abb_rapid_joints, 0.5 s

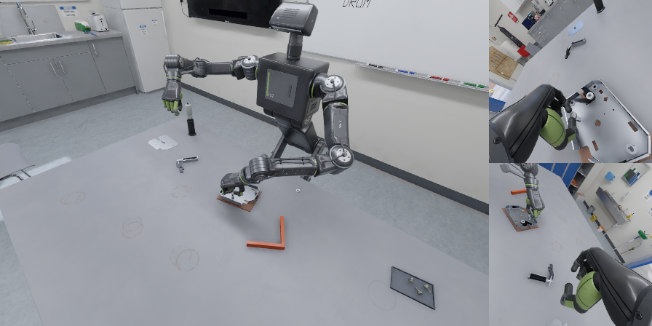R joints 62 70 -45 108 91 -74 -7, 465 -300 244, 0 1 -100, 76 65 0, 14, tips 17 27 106, 17 67 107, 6 43 74, -10 40 66, -21 39 59. L joints 54 33 -60 82 83 -60 -40, 524 90 38, 4 -4 -100, -27 96 -5, 4, tips 18 -33 107, 18 -58 109, 7 -45 63, -10 -43 56, -22 -42 51. Torso joints 381. Base. Camera 978 539 714, -59 -50 -63, -66 75 2
T_ROB_R: MoveAbsJ [62.4,70.4,-44.6,108.1,91.5,-73.9,-6.7], vmax, fine, tool0;
T_ROB_R: g_MoveTo 13.6;
T_ROB_R: Set_thumb [17.0,26.8,105.8];
T_ROB_R: Set_index [17.2,67.4,107.4];
T_ROB_R: Set_middle [6.5,43.4,74.2];
T_ROB_R: Set_ring [-9.8,40.1,66.3];
T_ROB_R: Set_little [-21.0,39.5,59.2];
T_ROB_L: MoveAbsJ [53.5,33.4,-60.3,82.5,82.7,-59.7,-40.5], vmax, fine, tool0;
T_ROB_L: g_MoveTo 3.7;
T_ROB_L: Set_thumb [17.8,-32.6,107.2];
T_ROB_L: Set_index [18.3,-57.6,108.5];
T_ROB_L: Set_middle [6.5,-45.0,62.6];
T_ROB_L: Set_ring [-10.1,-42.8,55.7];
T_ROB_L: Set_little [-21.8,-41.5,51.0];
Set_torso [381.0];
Set_base [0.0,0.0,0.0];

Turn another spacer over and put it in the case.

T_ROB_R: g_MoveTo 13.7;
T_ROB_R: Set_thumb [17.0,26.6,105.8];
T_ROB_R: Set_index [17.2,67.3,107.3];
T_ROB_R: Set_middle [6.5,43.5,74.3];
T_ROB_R: Set_ring [-9.9,40.0,66.2];
T_ROB_R: Set_little [-21.7,39.6,58.7];
T_ROB_L: g_MoveTo 0.0;
T_ROB_L: Set_thumb [18.6,-38.1,104.0];
T_ROB_L: Set_index [19.2,-52.6,105.7];
T_ROB_L: Set_middle [6.5,-44.8,62.9];
T_ROB_L: Set_ring [-10.3,-43.1,55.3];
T_ROB_L: Set_little [-21.3,-41.5,51.3];
